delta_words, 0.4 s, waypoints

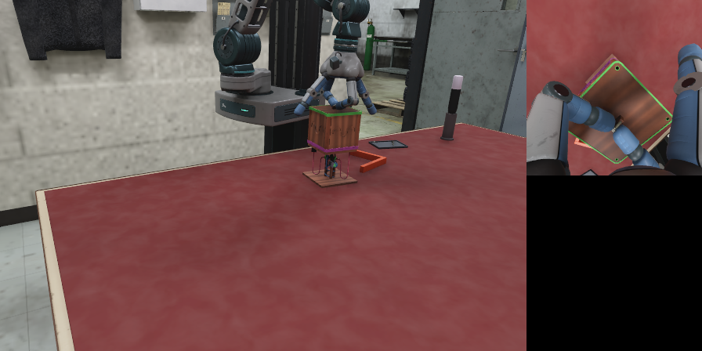R 197 224 1062, -6 100 -2, -37 0 93, 5, tips 0 -12 127, 112 0 148, 0 12 127, -116 0 145. Base. Camera 1169, 1 36 93, 100 -2 0

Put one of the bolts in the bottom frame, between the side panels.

R up 4 close 1t500500500i500500500m500499500r500500500 B500500500
